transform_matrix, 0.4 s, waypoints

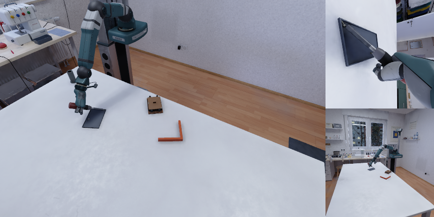R 188 -713 36, -38 -39 -84, 74 -67 -2, 0, tips 35 65 102, 20 40 65, 6 40 63. Base. Camera 942 -1101 780, -31 63 -71, 89 46 2
matrix: 0.553 0.742 -0.379 0.188 0.632 -0.670 -0.389 -0.713 -0.543 -0.024 -0.840 0.036; gripper: 0.000; thumb: 0.035 0.065 0.102; index: 0.020 0.040 0.065; middle: 0.006 0.040 0.063
base: 0.000 0.000 0.000

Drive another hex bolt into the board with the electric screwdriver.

matrix: 0.563 0.737 -0.374 0.187 0.628 -0.676 -0.385 -0.715 -0.537 -0.018 -0.844 0.041; thumb: 0.034 0.066 0.102; index: 0.021 0.049 0.059; middle: 0.006 0.046 0.059
